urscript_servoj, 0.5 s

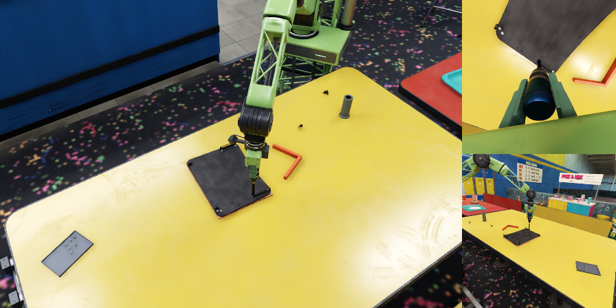R joints -9 53 73 -1 54 85, 1029 142 916, 0 -2 -100, -97 -25 0, 36. Torso joints 630. Base. Camera 1854 472 1971, -61 -31 -73, -42 91 -3
servoj([-0.1509, 0.9245, 1.2707, -0.0258, 0.9431, 1.4791])
rq_move(167)
set_torso([0.630])
set_base([0.000, 0.000, 0.0000])

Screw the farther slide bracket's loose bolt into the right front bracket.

servoj([-0.1486, 0.9227, 1.2743, -0.0135, 0.9391, 1.0857])
rq_move(255)
